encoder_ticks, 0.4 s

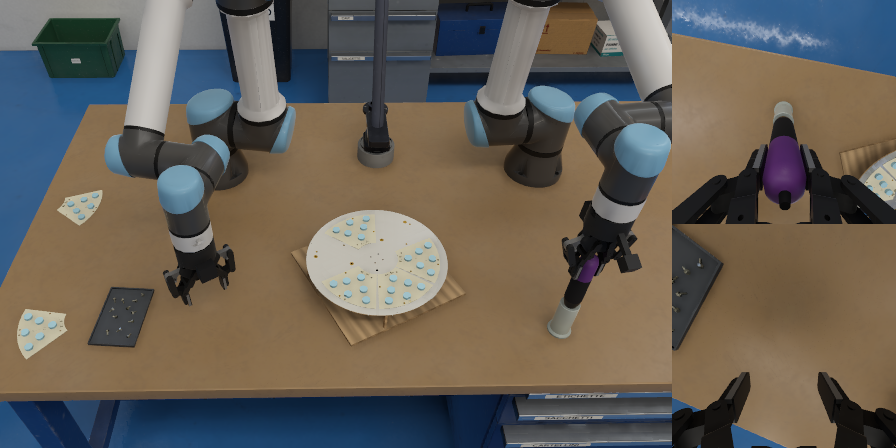R joints -12 8 123 131 89 -44, 531 -384 83, 0 1 -100, -53 85 1, 71. L joints -7 6 105 111 90 3, 581 344 200, -1 0 -100, 17 -98 0, 35. Camera 1305 -138 1034, -71 2 -70, 2 100 0
1907,2141,3452,3542,3065,1543,71,1973,2120,3245,3311,3069,2087,35

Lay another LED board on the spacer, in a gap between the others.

1783,2165,3436,3555,3069,1173,71,1973,2121,3246,3312,3069,2088,25
